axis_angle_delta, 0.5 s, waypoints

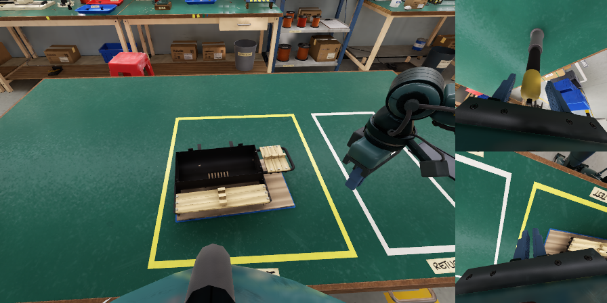R 379 -289 146, -1 1 -100, -50 87 1, 9. L 444 661 202, 37 26 -89, -58 81 0, 62. Base. Camera 110 -4 522, 70 -4 -71, -6 -100 0

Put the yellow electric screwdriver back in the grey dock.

right position: 0.0 0.0 0.0; gripper: 0.9
left position: -4.9 -3.4 5.0; rotation: 0.09 0.95 0.30 0.1
base: 0.0 0.0 0.0
